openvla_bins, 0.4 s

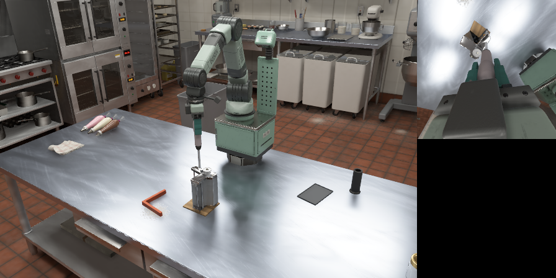R -46 -38 1486, 3 90 43, -13 -42 90, 34. Camera 947, -4 -90 -43

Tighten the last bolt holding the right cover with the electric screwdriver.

128 123 125 128 128 128 4
